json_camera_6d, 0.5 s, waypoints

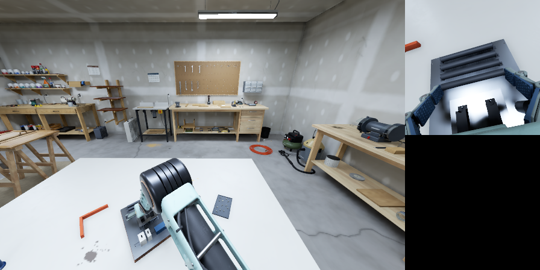R -341 431 779, -41 51 75, 78 -23 59, 136. Base. Camera 719, 0 -93 -37
{"arm": {"position": [-0.341, 0.431, 0.779], "rotation": [-0.471, -0.827, 0.307, 0.779, -0.226, 0.585], "gripper": 0.136}, "base": [0.000, 0.000, 0.000]}

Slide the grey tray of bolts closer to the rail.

{"arm": {"position": [-0.341, 0.426, 0.777], "rotation": [-0.477, -0.820, 0.317, 0.779, -0.227, 0.585], "gripper": 0.138}, "base": [0.000, 0.000, 0.000]}
